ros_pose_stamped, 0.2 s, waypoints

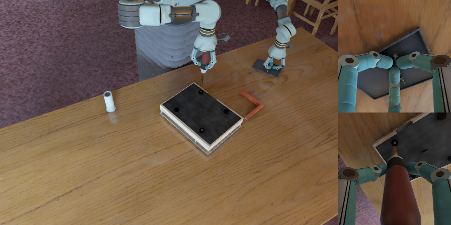R 473 -194 248, 2 0 -100, 56 -83 1, 24, tips 0 -21 144, 21 15 146, -13 5 142. L 538 306 3, -1 0 -100, 95 30 -1, 9, tips 0 12 133, 11 -6 133, -11 -6 133. Base. Camera 1080 -875 1002, -49 40 -77, 62 78 1
right_pose: {position: {x: 0.4726, y: -0.1943, z: 0.2480}, orientation: {x: 0.957, y: 0.291, z: 0.008, w: 0.001}}
right_gripper: {position: 0.0242}
right_thumb: {thumb_x: 0.0000, thumb_y: -0.0206, thumb_z: 0.1442}
right_index: {index_x: 0.0207, index_y: 0.0152, index_z: 0.1457}
right_middle: {middle_x: -0.0130, middle_y: 0.0052, middle_z: 0.1419}
left_pose: {position: {x: 0.5379, y: 0.3057, z: 0.0028}, orientation: {x: -0.592, y: -0.806, z: 0.003, w: 0.002}}
left_gripper: {position: 0.0089}
left_thumb: {thumb_x: 0.0000, thumb_y: 0.0123, thumb_z: 0.1328}
left_index: {index_x: 0.0110, index_y: -0.0059, index_z: 0.1329}
left_middle: {middle_x: -0.0108, middle_y: -0.0063, middle_z: 0.1327}
base: {forward: 0.0000, left: 0.0000, turn_left: 0.000}

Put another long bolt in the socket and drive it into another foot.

right_pose: {position: {x: 0.4725, y: -0.1942, z: 0.2488}, orientation: {x: 0.957, y: 0.291, z: 0.008, w: 0.001}}
right_gripper: {position: 0.0095}
right_thumb: {thumb_x: 0.0000, thumb_y: 0.0009, thumb_z: 0.1325}
right_index: {index_x: -0.0098, index_y: -0.0060, index_z: 0.1244}
right_middle: {middle_x: 0.0098, middle_y: -0.0056, middle_z: 0.1260}
left_pose: {position: {x: 0.5380, y: 0.3054, z: -0.0015}, orientation: {x: -0.592, y: -0.806, z: 0.003, w: 0.002}}
left_gripper: {position: 0.0087}
left_thumb: {thumb_x: 0.0000, thumb_y: 0.0124, thumb_z: 0.1331}
left_index: {index_x: 0.0107, index_y: -0.0057, index_z: 0.1331}
left_middle: {middle_x: -0.0103, middle_y: -0.0065, middle_z: 0.1327}
